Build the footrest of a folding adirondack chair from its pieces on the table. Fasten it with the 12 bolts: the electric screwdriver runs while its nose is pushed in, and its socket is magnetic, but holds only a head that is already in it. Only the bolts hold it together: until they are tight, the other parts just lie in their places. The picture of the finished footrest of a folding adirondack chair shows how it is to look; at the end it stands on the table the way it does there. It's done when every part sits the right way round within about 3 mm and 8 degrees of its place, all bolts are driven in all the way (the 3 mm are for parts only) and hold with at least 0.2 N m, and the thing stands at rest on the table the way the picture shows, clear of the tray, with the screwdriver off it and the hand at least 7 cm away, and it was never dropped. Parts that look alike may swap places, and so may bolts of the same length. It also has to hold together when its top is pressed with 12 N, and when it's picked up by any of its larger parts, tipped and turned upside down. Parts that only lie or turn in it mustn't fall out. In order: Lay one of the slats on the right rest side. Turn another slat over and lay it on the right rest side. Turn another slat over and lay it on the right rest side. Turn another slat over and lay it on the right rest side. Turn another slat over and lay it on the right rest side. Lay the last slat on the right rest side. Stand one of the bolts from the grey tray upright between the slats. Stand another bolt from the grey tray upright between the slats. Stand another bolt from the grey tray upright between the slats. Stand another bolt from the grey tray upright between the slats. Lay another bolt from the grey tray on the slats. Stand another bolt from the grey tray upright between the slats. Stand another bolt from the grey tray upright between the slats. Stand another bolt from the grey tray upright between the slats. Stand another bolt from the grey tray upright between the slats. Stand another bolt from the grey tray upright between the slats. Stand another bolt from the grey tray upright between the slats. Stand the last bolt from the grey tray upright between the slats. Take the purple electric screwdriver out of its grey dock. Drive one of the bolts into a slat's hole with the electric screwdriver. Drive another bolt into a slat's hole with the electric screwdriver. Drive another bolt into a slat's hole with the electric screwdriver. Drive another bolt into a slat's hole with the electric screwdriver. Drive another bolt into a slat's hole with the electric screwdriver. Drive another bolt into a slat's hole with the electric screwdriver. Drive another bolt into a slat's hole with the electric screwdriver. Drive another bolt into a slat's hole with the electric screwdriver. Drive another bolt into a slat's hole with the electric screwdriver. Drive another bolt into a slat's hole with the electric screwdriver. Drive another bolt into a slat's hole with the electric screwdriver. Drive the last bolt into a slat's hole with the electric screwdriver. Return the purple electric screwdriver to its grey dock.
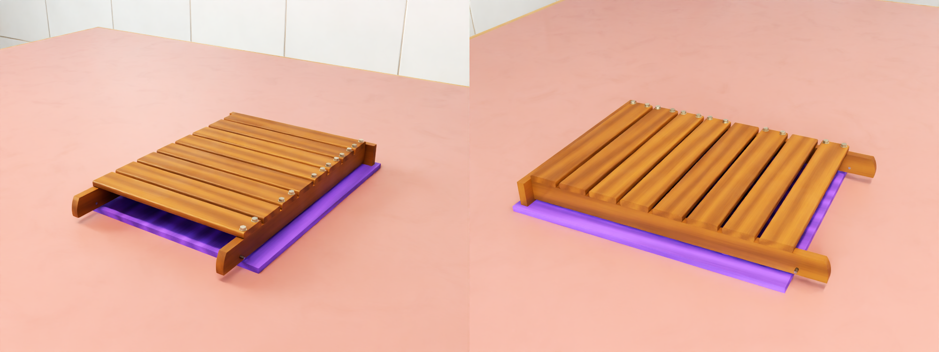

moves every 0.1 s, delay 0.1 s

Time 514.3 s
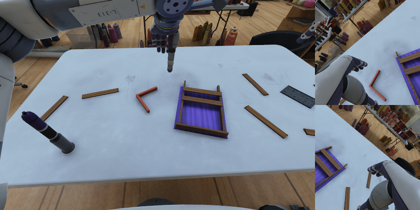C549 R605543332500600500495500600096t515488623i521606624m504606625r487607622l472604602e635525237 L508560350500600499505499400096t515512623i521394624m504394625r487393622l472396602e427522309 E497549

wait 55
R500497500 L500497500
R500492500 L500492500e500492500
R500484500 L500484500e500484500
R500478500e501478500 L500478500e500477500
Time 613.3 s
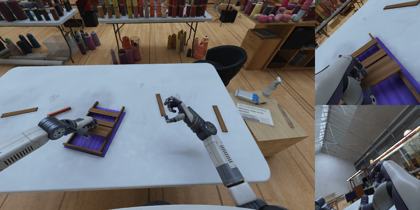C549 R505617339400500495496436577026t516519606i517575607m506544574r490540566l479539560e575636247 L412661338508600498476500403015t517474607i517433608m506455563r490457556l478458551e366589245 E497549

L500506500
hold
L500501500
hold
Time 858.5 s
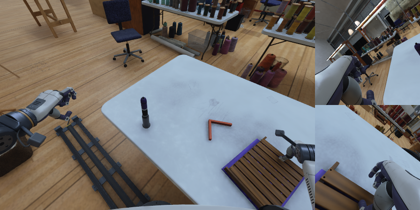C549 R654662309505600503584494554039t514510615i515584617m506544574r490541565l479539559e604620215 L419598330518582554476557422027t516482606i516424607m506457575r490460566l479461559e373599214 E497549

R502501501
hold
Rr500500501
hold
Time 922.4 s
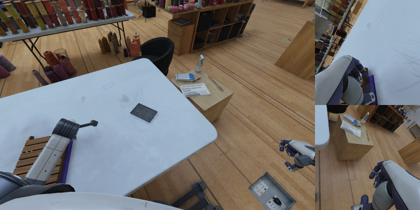C549 R628640296500600500521500598027t516518607i516576607m506544575r490540566l479539559e619601191 L391660333474596489552504415007t517468607i518437608m506456574r490460566l478461559e398624236 E512549

L551501522503491495500t501500500i500500501m499500500r500499500l501500500
L552500524503491495500t500502501i500499501m500500501r500500501
L553501524503491496500t500502501m500500502
L552502525503490496500
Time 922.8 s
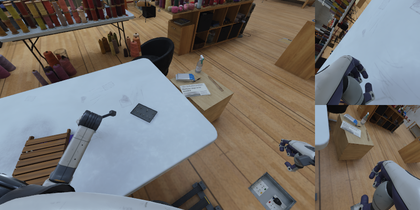C549 R628640296500600500521500598027t516518607i516576607m506544575r490540566l479539559e619601191 L415660343483598490564504423005t518468606i518438608m506457574r490460566l479461559e417634253 E512549

L551502524503490496500
L550501523503491496500e538504530
L551501522504491496500e527499531
L550503521504491496500
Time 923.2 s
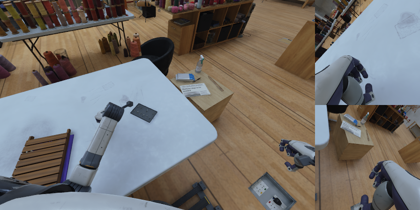C549 R628641296500600500521500598027t516518607i516576607m506544575r490540566l479539559e619601191 L435661353489599493574503432006t518468606i518438608m506457574r490460566l479461559e431636265 E512549

L551503522503491495500e534496528
L552502522503491495500
L548501520503492496500
L544502518503492496500
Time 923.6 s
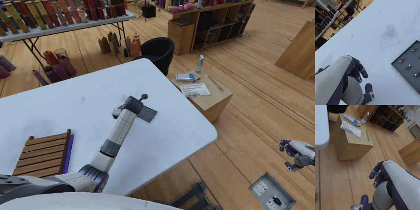C549 R628641296500600500521500598027t516518607i516576607m506544575r490540566l479539559e619601191 L455662362495600496582502442006t518468606i518438608m506457574r490460566l479461559e446634276 E512549

L535501515503494497500
L528500512502495497500
L519500509501497498500e511493511
L513501506501497499500
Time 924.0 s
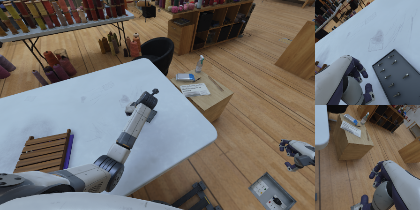C549 R628641296500600500521500598027t516518607i516576607m506544575r490540566l479539559e619601191 L469662367500600499586500449006t518468606i518438608m506457574r490460566l479461559e456630281 E512549

L507501503e497497507
L505501502
L501500501500500499500e494499504
hold
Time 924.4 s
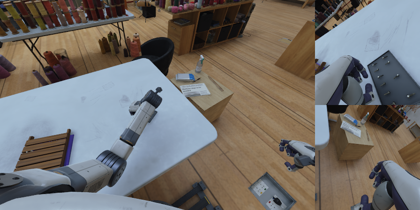C549 R628641296500600500521500598027t516518607i516576607m506544575r490540566l479539559e619601191 L472663369500600500587500451006t518468606i518438608m506457574r490460566l479461559e455629284 E512549

hold
hold
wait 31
L502501502500501500500
L506504508501505501500
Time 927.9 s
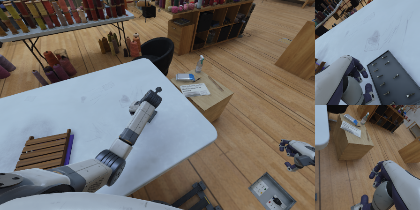C549 R628641296500600500521500598027t516518607i516576607m506544575r490540566l479539559e619601191 L472663369501600500587499451006t518468606i518438608m506457574r490460566l479461559e455629284 E512549

L512507516501509501500t500499500i500501500
L517510524501514501500
L520511527501516501500
L518511522501514502500e501492513
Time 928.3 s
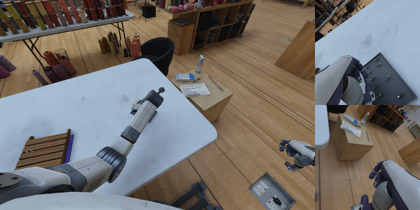C549 R628641296500600500521500598027t516518607i516576607m506544575r490540566l479539559e619601191 L476665374500600500581500442005t518467606i518438608m506457574r490460566l479461559e456628287 E512549

L513511515501510501500e496494511
L506512507501506500500
L502512503e493498503
L500511501501501500500
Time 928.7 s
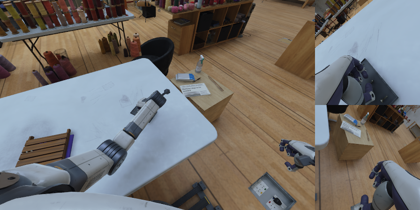C549 R628640296500600500521500598027t516518607i516576607m506544575r490540566l479539559e619601191 L481669381498600501572502430004t518467606i518439608m506457574r490460566l479461559e455625291 E512549

L500509500
L501507499
L501504499
hold
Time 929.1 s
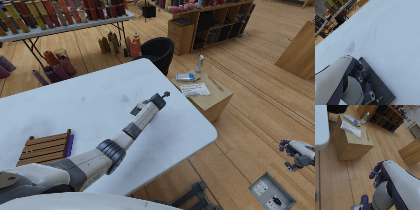C549 R628641296500600500521500598027t516518607i516576607m506544575r490540566l479539559e619601191 L481673381498600502571503430004t518467606i518439608m506457574r490460566l479461559e454625292 E512549

L500503500
hold
Lt500498499i500503499m500500499r500500499l500500499
Lt500496498i500505498m500500497r500500497l500500498
Lt501495498i501505498l500500497
L500502499i501504499m500500497r500500497
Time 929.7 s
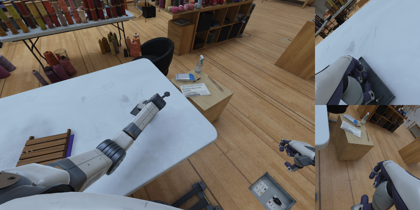C549 R628641296500600500521500598027t516518607i516576607m506544575r490540566l479539559e619601191 L481674381498600502571503430000t518464604i519442606m506457572r490460564l479461558e454625292 E512549

L500502499t500497500m500500497r500500497l501500497
L501502499i500502500m500500497r500500497
Lt500498500i500502500m500500497r500500497l501499498
Lm500500497r500499497l500500498
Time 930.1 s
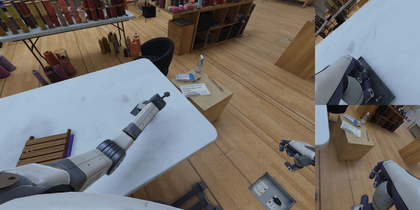C549 R628641296500600500521500598027t516518607i516576607m506544575r490540566l479539559e619601191 L481674381498600503571503430000t518460604i519445605m506457568r490460560l480461555e455625292 E512549

L500502500t500498500i500502500m500500497l500500498
L500501500t500497500i500503500m500500497r500499498l500499498
L500499500
L500496499t500497499i500504499m500499498r500499498l500499499
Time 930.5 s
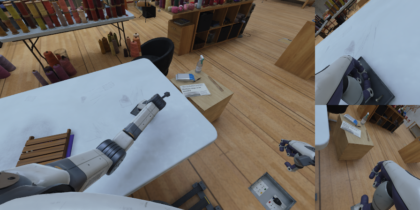C549 R628641296500600500521500598027t516518607i516576607m506544575r490540566l479539559e619601191 L481674381498600503571503430000t518460604i519446605m507457565r490459558l479460552e455625292 E512549

L499493499i501504499
L499491500t501496498i501504498m500499499r499499499l499499499
L500491500i501504498r499498499
L500494500t500496498
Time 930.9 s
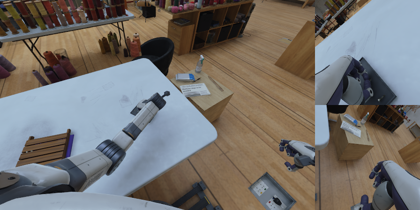C549 R628641296500600500521500598027t516518607i516576607m506544575r490540566l479539559e619601191 L481671381498600502571503430000t518459605i519446606m507455563r490458556l478459551e454625292 E512549

L500497500
hold
Li500505498
hold
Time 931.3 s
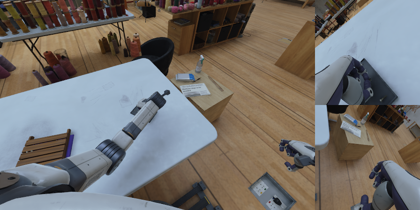C549 R628641296500600500521500598027t516518607i516576607m506544575r490540566l479539559e619601191 L481670381498600502571503430000t518459605i519446606m507455563r490457556l478458551e454625292 E512549

hold
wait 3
Li501504497
hold
hold
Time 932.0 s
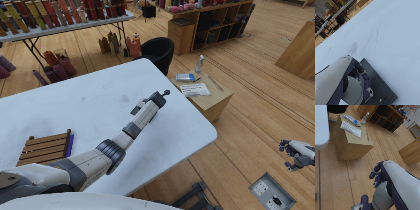C549 R628641296500600500521500598027t516518607i516576607m506544575r490540566l479539559e619601191 L481670381498600502571503430000t518460605i519447607m507455563r490457556l478458551e454625292 E512549

hold
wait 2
Lt501496498
hold
hold
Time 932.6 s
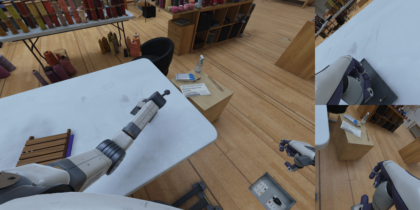C549 R628641296500600500521500598027t516518607i516576607m506544575r490540566l479539559e619601191 L481670381498600502571503430000t518460605i519447607m507455563r490457556l478458551e454625292 E512549

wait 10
L500499500
L500491500
L498482499
L491478496500501499500
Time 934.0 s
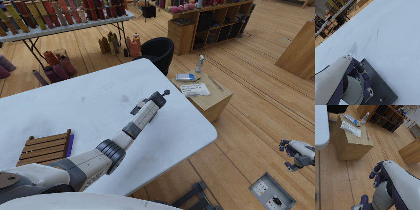C549 R628641296500600500521500598027t516518607i516576607m506544575r490540566l479539559e619601191 L481669381498600502571503430000t518460605i519447607m507455563r490457556l478458551e454625292 E512549

L481481492501502498500i501505497e474506495
L466489485501504497500
L454496478502505495500
L447499474502506494500
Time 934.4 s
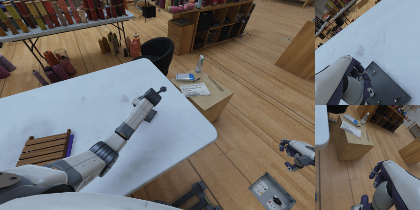C549 R628641296500600500521500598027t516518607i516576607m506544575r490540566l479539559e619601191 L474661378500600504569502428000t518460605i519447607m507455563r490457556l478458551e445627289 E512549

L446498473503506494500e444508462
L447499473503506495500
L448500473502506495500
L449502473502506494500
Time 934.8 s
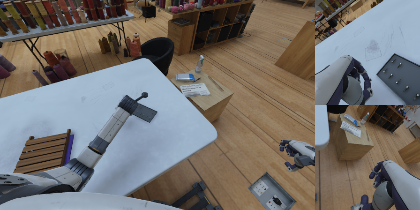C549 R628641296500600500521500598027t516518607i516576607m506544575r490540566l479539559e619601191 L452661366509599507562500422000t518460605i519447607m507455563r490457556l478458551e419631270 E512549

L448502473502506494500
L446501473503506495500t500496499
L444499473503506495500e449477455
L445499473503506494500
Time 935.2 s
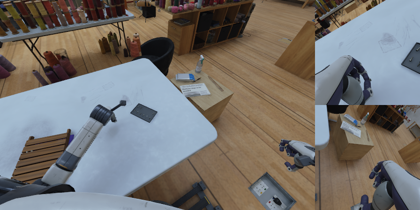C549 R628641296500600500521500598027t516518607i516576607m506544575r490540566l479539559e619601191 L431661356517598510556498417000t518459605i519447607m507455563r490457556l478458551e400626252 E512549

L447499474502506494500
L448499473502506494500
L448499473503506495500
L448499472503506495500
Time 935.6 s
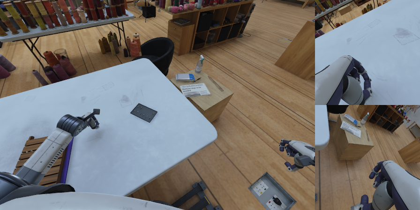C549 R628641296500600500521500598027t516518607i516576607m506544575r490540566l479539559e619601190 L411660345526596511548497412000t518459605i519447607m507455563r490457556l478458551e384613235 E512549

L447500473503506495500
L446500473502506494500
L446501474502506494500
L446500474502506494500e486466481
